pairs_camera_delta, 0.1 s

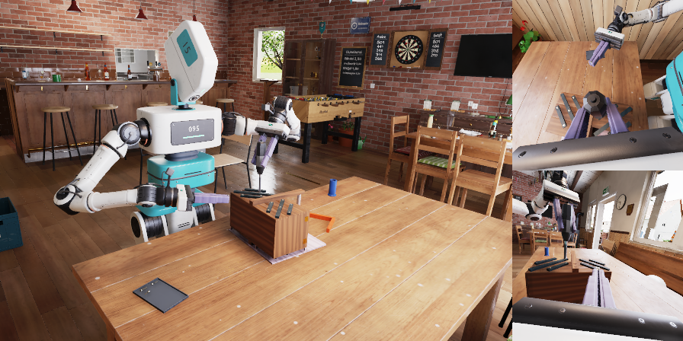R -108 99 1225, 95 6 30, 27 29 -92, 2. L 11 -31 1358, -37 91 -21, -81 -20 55, 34. Base. Camera 1457, 4 -95 -30

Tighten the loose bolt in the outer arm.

R: position x=+0 y=+0 z=+0 grip=-2 | L: position x=+8 y=-1 z=-1 rotation rx=+0.0 ry=-1.2 rz=-0.5 grip=-10 | base forward=+0 left=+0 turn_left=+0.0
